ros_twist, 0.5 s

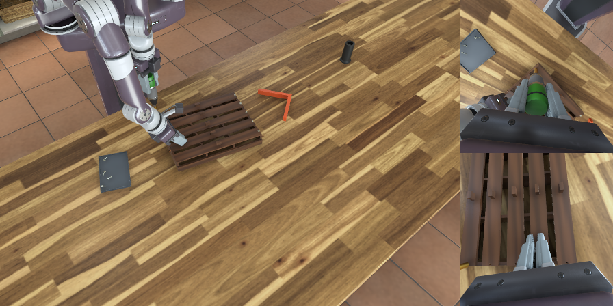R 444 6 61, 1 53 -85, 100 0 1, 8. L 289 -17 191, 0 0 -100, -50 87 0, 33. Base. Camera 1247 -292 1022, -54 33 -77, 51 86 1

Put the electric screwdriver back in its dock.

right_twist: {linear: {x: 0.000, y: 0.000, z: 0.000}, angular: {x: 0.00, y: 0.00, z: 0.00}}
right_gripper: {position: 0.009}
left_twist: {linear: {x: 0.000, y: 0.000, z: 0.000}, angular: {x: 0.00, y: 0.00, z: 0.00}}
left_gripper: {position: 0.001}
cmd_vel: {linear: {x: 0.000, y: 0.000}, angular: {z: 0.000}}
